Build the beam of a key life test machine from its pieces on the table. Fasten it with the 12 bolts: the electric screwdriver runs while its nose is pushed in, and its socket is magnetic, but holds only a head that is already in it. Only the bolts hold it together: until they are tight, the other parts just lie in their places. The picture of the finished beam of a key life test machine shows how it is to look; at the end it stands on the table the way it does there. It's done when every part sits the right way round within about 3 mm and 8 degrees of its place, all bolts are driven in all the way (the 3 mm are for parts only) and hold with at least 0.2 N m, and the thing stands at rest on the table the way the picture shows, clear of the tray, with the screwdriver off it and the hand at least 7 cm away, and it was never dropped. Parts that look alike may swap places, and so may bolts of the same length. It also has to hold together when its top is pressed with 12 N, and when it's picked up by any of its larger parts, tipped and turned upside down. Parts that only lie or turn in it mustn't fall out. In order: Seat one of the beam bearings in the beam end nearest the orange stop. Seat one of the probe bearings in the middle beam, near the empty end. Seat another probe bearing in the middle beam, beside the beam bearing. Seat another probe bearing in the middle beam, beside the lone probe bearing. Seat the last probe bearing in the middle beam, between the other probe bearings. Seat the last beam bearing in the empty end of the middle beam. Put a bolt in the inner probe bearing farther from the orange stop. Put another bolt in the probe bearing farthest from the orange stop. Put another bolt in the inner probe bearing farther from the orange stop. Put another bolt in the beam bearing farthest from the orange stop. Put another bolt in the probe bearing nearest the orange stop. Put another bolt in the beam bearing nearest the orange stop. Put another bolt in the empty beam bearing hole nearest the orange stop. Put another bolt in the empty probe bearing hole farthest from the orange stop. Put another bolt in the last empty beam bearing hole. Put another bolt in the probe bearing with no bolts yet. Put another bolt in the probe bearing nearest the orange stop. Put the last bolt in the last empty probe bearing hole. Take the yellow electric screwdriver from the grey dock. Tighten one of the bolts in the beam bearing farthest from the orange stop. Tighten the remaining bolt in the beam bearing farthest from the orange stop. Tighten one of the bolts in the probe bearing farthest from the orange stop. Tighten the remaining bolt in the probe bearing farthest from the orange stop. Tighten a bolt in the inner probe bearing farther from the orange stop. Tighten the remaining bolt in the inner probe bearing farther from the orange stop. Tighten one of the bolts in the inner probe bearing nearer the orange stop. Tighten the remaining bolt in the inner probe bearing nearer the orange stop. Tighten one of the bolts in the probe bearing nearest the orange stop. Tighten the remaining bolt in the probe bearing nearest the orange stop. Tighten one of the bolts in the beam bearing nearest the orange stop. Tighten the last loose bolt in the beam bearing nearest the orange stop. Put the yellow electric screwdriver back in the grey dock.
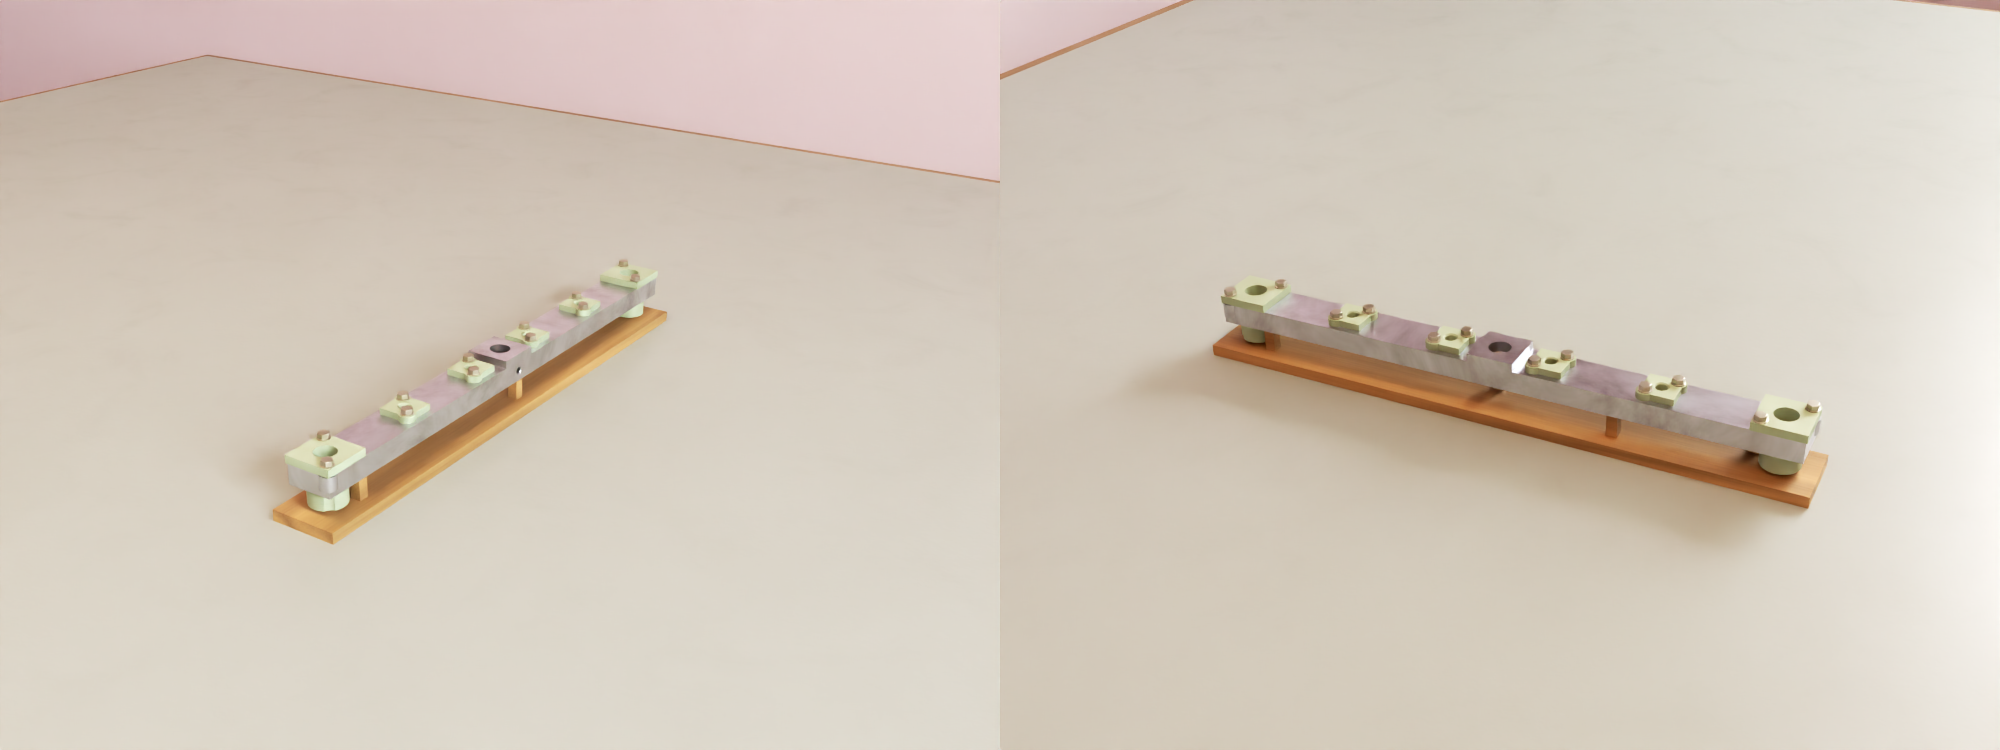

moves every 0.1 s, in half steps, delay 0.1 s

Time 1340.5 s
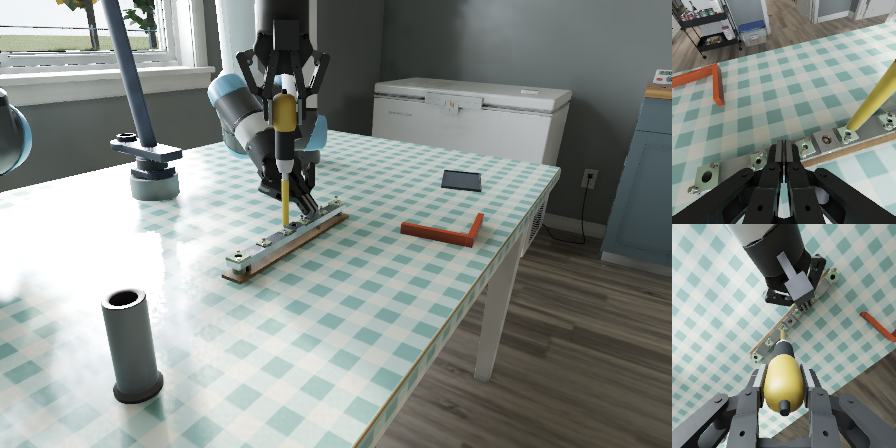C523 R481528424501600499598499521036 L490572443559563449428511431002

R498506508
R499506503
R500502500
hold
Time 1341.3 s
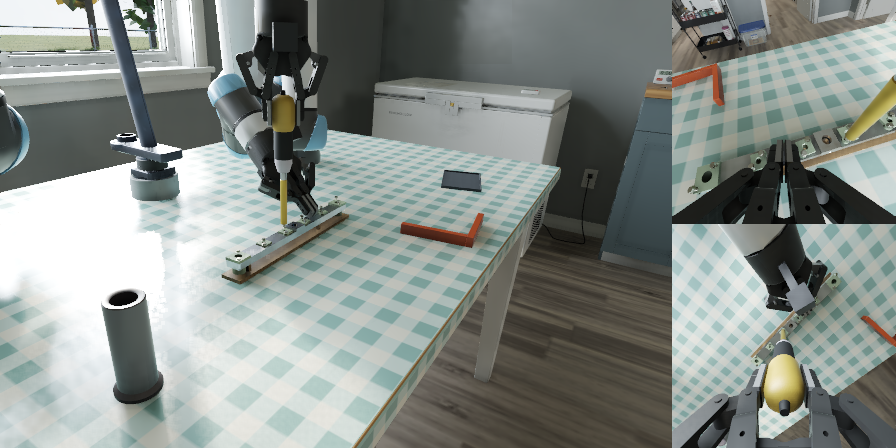C523 R480529426501600498598500521036 L490572443559563449428511431002

hold
hold
hold
hold
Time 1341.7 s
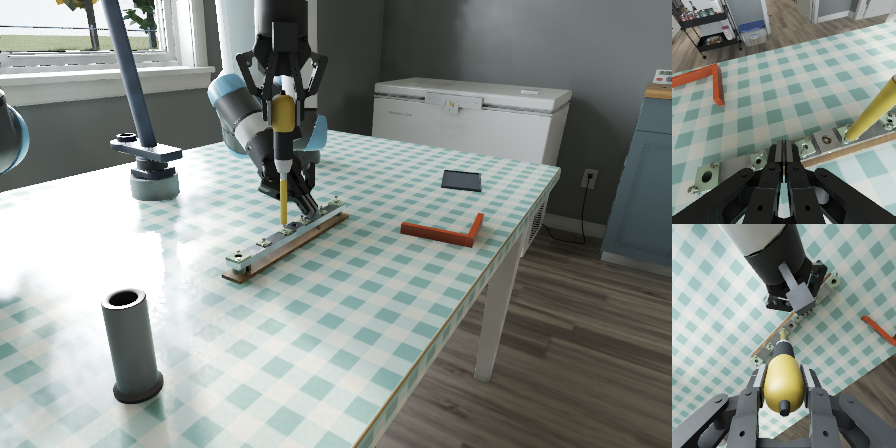C523 R480529426501600498598500521036 L490572443559563449428511431002

hold
hold
hold
hold
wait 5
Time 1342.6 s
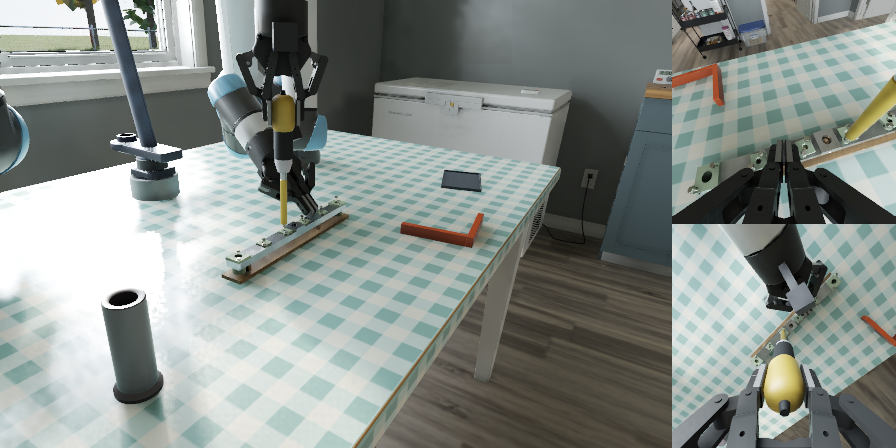C523 R480529426501600498598500521036 L490572443559563449428511431002

hold
hold
hold
hold
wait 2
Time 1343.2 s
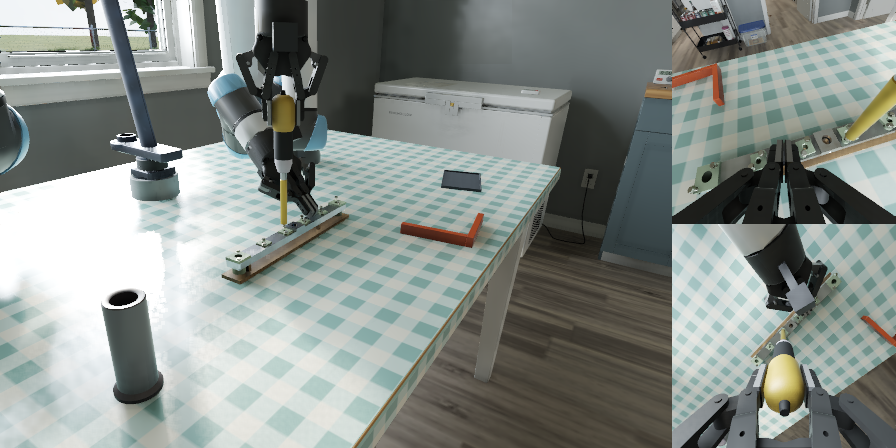C523 R480529426501600498598500521036 L490572443559563449428511431002

hold
hold
hold
hold
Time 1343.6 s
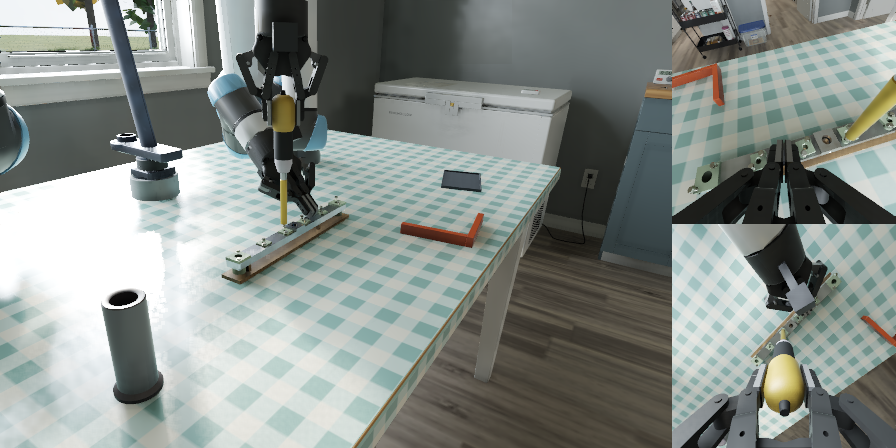C523 R480529426501600498598500521036 L490572443559563449428511431002

hold
hold
hold
hold
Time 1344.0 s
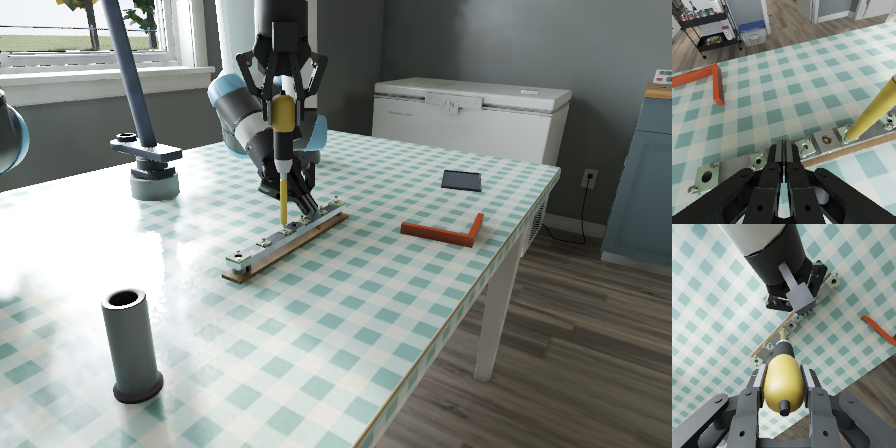C523 R480529426501600498598500521036 L490572443559563449428511431002

hold
hold
hold
hold
hold
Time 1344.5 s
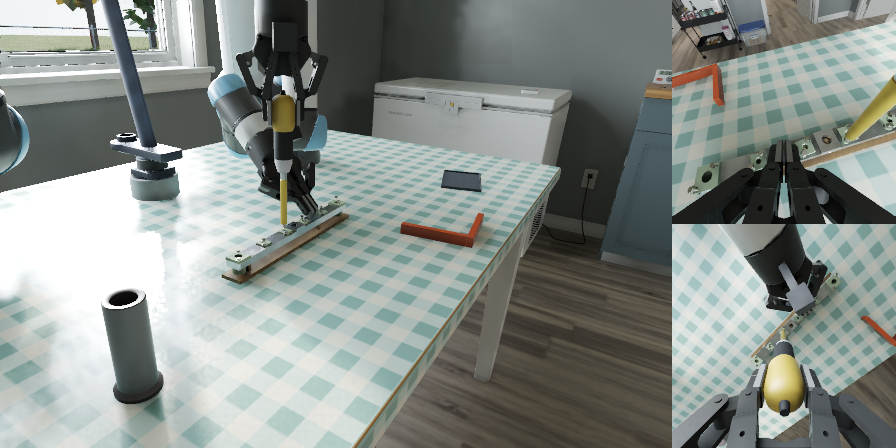C523 R480529426501600498598500521036 L490572443559563449428511431002

hold
hold
hold
hold
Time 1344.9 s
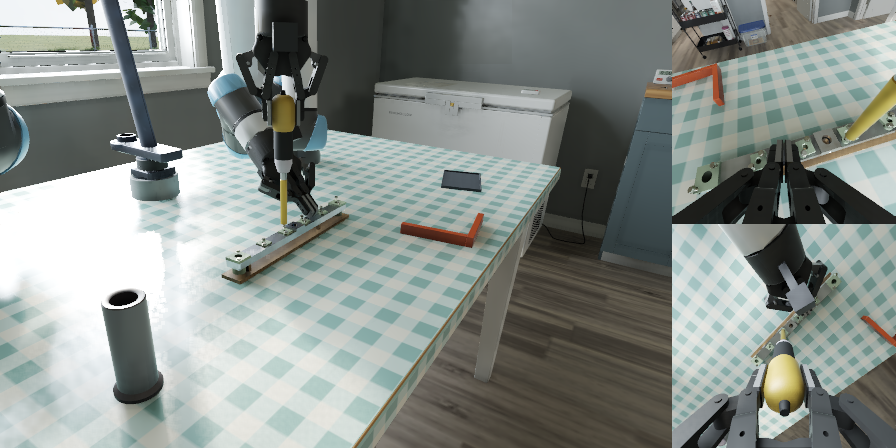C523 R480529426501600498598500521036 L490572443559563449428511431002

hold
hold
hold
hold
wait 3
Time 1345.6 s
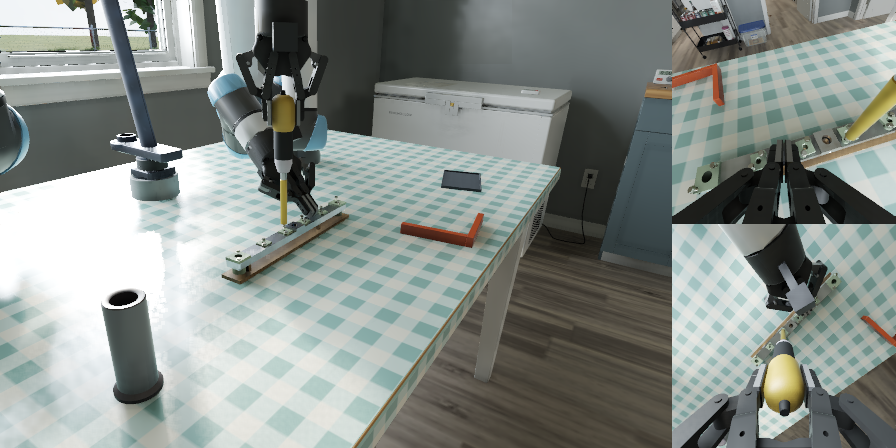C523 R480529426501600498598500521036 L490572443559563449428511431002

hold
hold
hold
hold
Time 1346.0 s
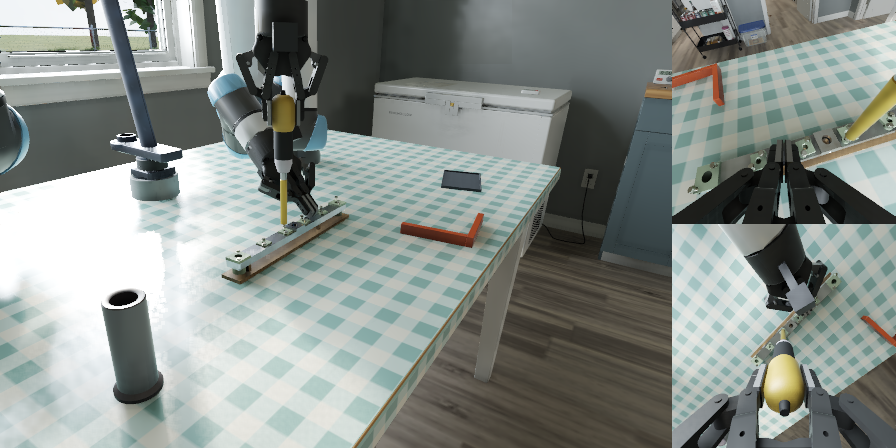C523 R480529426501600498598500521036 L490572443559563449428511431002

hold
hold
hold
hold
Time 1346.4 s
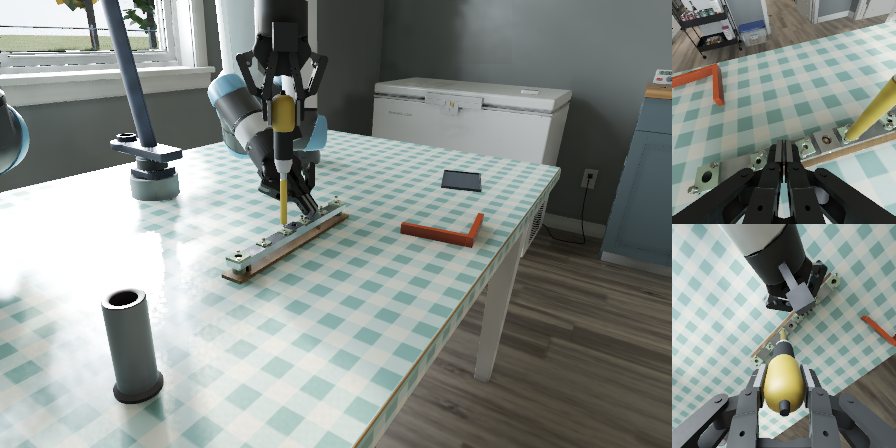C523 R480529426501600498598500521036 L490572443559563449428511431002

hold
hold
hold
hold
hold
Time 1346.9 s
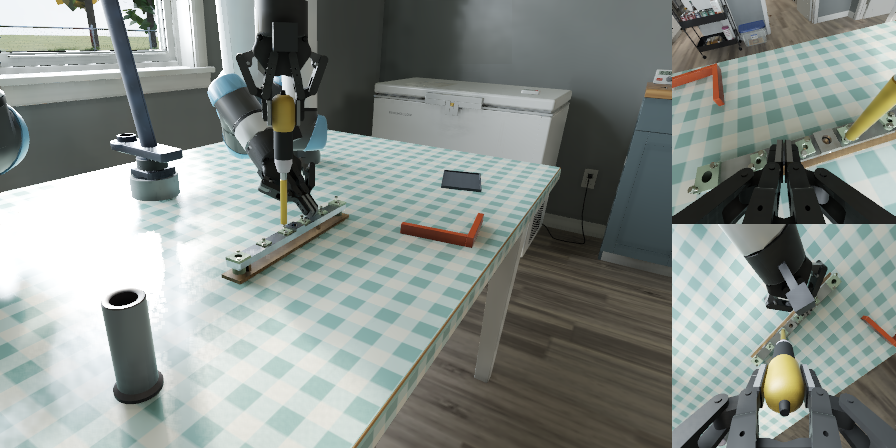C523 R480529426501600498598500521036 L490572443559563449428511431002

hold
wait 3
R502504499
R502508499
R502510499
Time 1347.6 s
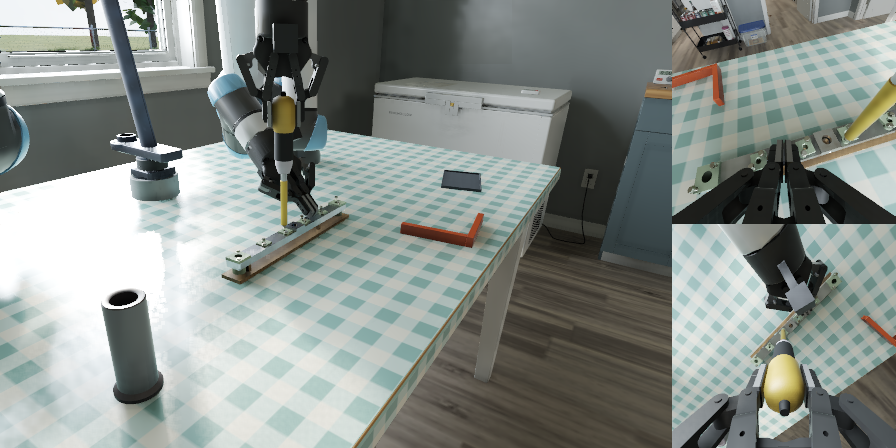C523 R480530426501600499598500521036 L490572443559563449428511431002

R499510498
hold
R500506500
R500508500
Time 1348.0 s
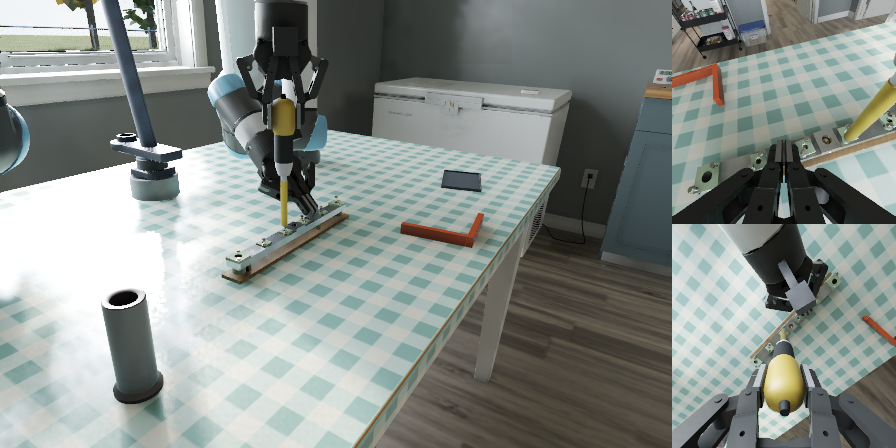C523 R480530426501600499598500521036 L490572443559563449428511431002

hold
hold
R499508498
hold
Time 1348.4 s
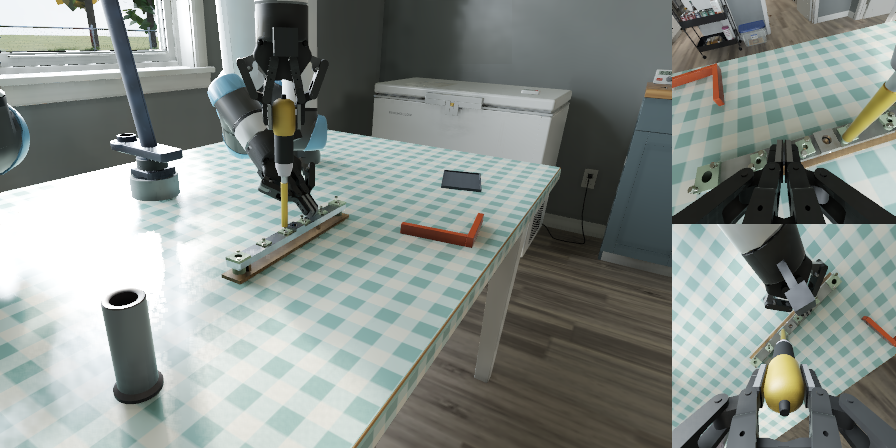C523 R480530426501600499598499521036 L490572443559563449428511431002

R500508500
hold
R499508498
R499508498
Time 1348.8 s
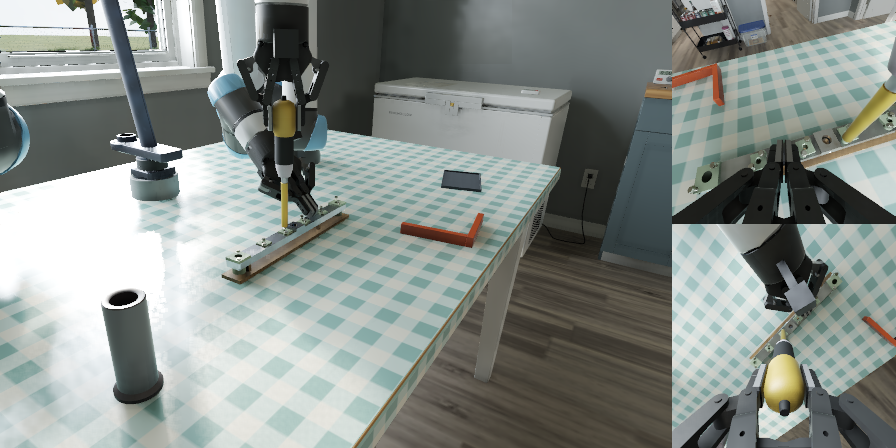C523 R480531426501600499598499521036 L490572443559563449428511431002

hold
R500510500
hold
hold
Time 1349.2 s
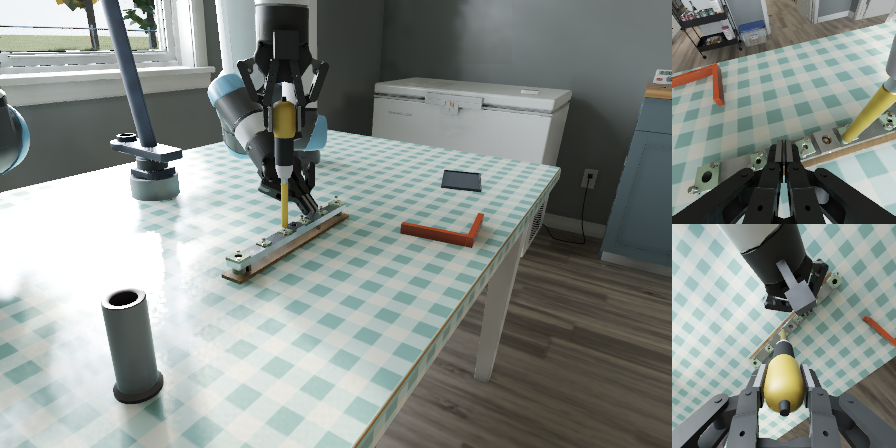C523 R480531426501600499598500521036 L490572443559563449428511431002

hold
hold
R499510498
hold
